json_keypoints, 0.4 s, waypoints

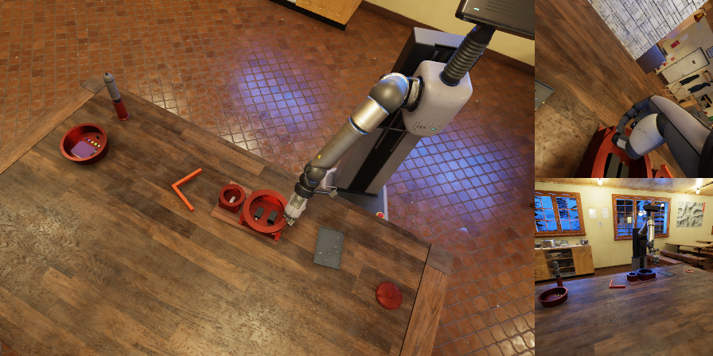R 496 -418 132, 3 -1 -100, 90 -43 4, 0, tips 15 33 90, 16 44 91, 6 37 56, -8 35 50. Base. Camera 986 -537 1168, -52 1 -85, -14 98 10
{"arm": {"points": [491.7, -416.4, 251.6, 486.8, -413.3, 131.3, 504.9, -422.0, 132.0], "thumb": [15.1, 33.3, 90.3], "index": [15.9, 44.1, 91.3], "middle": [5.7, 37.0, 56.1], "ring": [-8.2, 34.7, 49.9]}, "base": [0.0, 0.0, 0.000]}

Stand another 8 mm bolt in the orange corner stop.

{"arm": {"points": [492.0, -417.0, 251.2, 487.1, -413.9, 130.9, 505.1, -422.6, 131.6], "thumb": [15.2, 35.2, 89.4], "index": [16.7, 41.0, 90.3], "middle": [5.7, 37.1, 55.6], "ring": [-8.2, 34.7, 50.0]}, "base": [-41.6, -114.8, 0.003]}
